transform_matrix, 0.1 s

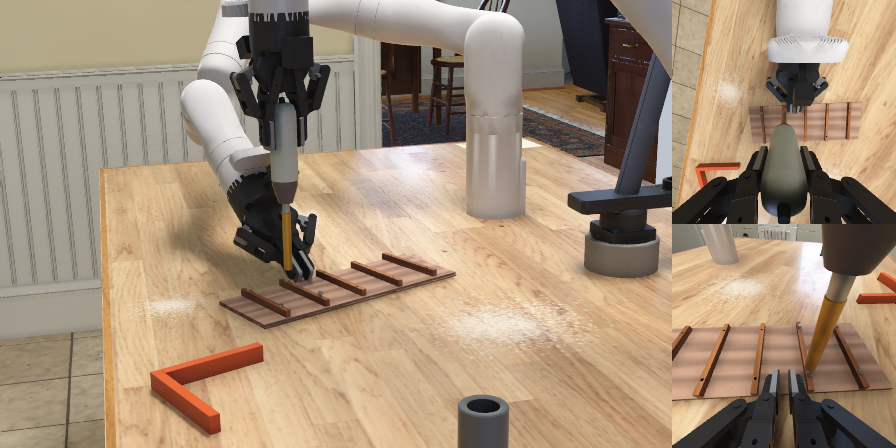R 448 -64 31, -28 77 -57, 94 34 0, 10. L 464 -31 222, 0 0 -100, -94 -34 0, 36. Camera 678 1230 450, -21 -94 -27, -97 22 -3
right matrix: -0.194 0.939 -0.285 0.448 0.532 0.345 0.774 -0.064 0.824 -0.001 -0.566 0.031; gripper: 0.010
left matrix: 0.344 -0.939 0.003 0.464 -0.939 -0.344 0.000 -0.031 0.001 -0.003 -1.000 0.222; gripper: 0.036

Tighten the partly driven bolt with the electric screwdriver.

right matrix: -0.193 0.939 -0.283 0.448 0.539 0.343 0.769 -0.064 0.820 -0.004 -0.573 0.030
left matrix: 0.344 -0.939 0.005 0.460 -0.939 -0.344 -0.001 -0.018 0.002 -0.004 -1.000 0.225; gripper: 0.026
